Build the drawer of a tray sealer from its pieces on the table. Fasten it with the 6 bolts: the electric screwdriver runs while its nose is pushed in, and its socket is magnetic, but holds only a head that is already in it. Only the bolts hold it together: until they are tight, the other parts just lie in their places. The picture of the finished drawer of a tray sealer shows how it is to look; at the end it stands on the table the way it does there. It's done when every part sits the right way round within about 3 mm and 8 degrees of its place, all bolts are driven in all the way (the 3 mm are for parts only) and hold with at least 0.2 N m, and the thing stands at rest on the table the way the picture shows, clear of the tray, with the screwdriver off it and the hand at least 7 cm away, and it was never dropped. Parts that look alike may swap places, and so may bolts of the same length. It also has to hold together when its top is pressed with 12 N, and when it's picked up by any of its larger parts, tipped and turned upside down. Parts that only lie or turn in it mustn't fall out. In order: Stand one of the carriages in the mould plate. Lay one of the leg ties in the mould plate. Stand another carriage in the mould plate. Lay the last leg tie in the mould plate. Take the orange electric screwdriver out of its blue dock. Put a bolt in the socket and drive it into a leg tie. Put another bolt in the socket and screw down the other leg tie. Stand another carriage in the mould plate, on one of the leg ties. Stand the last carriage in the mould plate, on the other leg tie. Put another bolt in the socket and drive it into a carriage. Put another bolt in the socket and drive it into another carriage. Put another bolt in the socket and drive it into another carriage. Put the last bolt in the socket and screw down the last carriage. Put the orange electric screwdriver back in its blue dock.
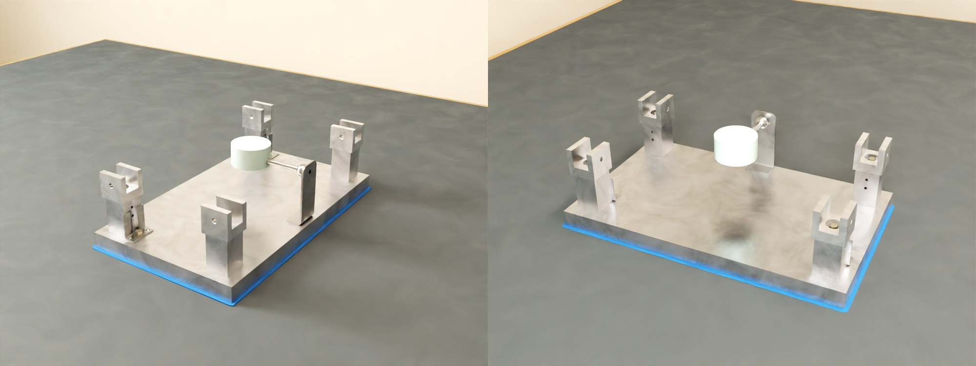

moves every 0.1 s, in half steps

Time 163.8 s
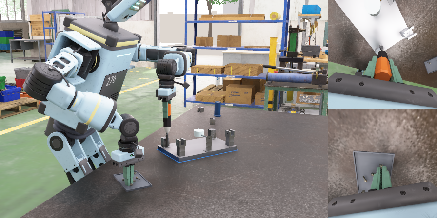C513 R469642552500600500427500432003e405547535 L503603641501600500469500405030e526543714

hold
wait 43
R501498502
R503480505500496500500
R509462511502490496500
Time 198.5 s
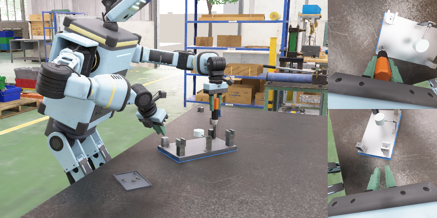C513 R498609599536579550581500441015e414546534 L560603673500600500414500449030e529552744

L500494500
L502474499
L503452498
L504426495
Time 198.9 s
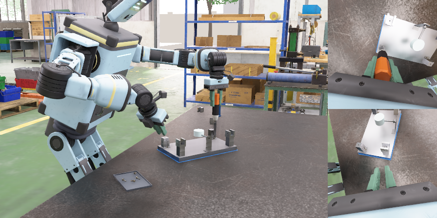C513 R498609599536579550581500441015e414546534 L561595673501600499414500449030e529549744

L500416496
L500412496
L500408496
L499410498e500434493
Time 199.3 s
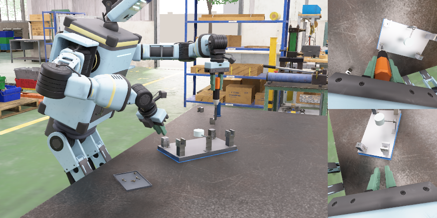C513 R498609599536579550581500441015e414546534 L561576672500600499414500449030e530539742

L497428499
L498452501e497458499
L500478500
hold
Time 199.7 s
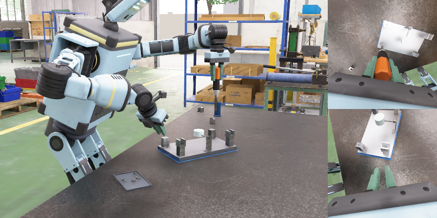C513 R498609599536579550581500441015e414546534 L560567672501600499414500449030e530530741

hold
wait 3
B500501500
B500503500
B500506500
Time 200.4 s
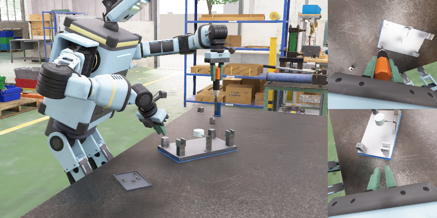C513 R498609600536579550581500441015e414546535 L561567673501600499414500449030e530530742

B499509500
B499511500
B499514500
B498516500
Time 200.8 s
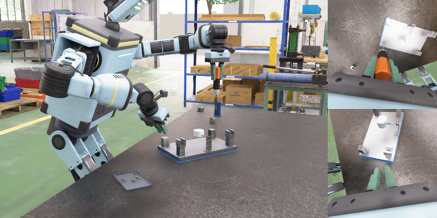C513 R499609605536579550581500441015e415546540 L562567678500600499414500449030e531530747

B498518500
B498521500
B498523500
B498525500
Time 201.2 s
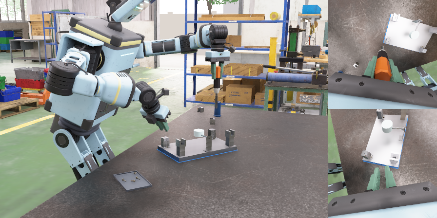C513 R501609615536579550581500441015e416546548 L563567688500600499414500449030e532530755

B498527500
B497529500
B497530500
B497532500
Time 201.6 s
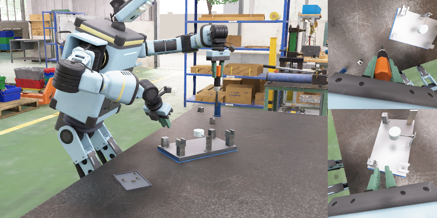C513 R503609627536579550581500441015e419546561 L566567700500600499414500449030e535530768

B497534500
B497535500
B497536500
B496537500
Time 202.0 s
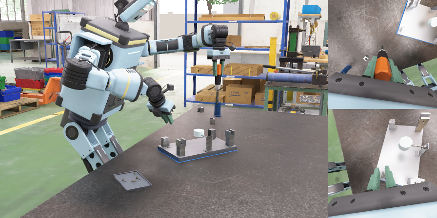C513 R506609643536579550581500441015e422546576 L569567716500600499414500449030e538530783

B496537500
B497538500
B497539500
B496540500
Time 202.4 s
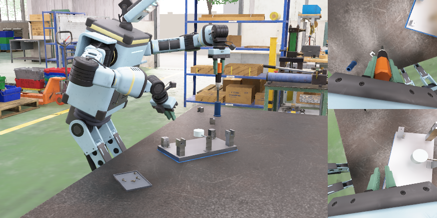C513 R509609660536579550581501441015e425546593 L572567733500600499414500449030e541530800

B496539500
B496539500
B496539500
B497539500
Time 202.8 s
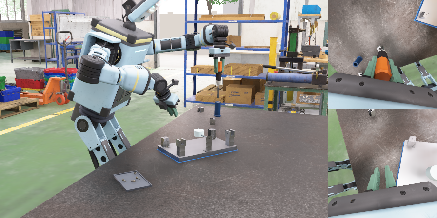C513 R512609677536579550581500441015e428546610 L575567750500600499414500449030e544530817

B497538500
B497538500
B496537500
B496536500
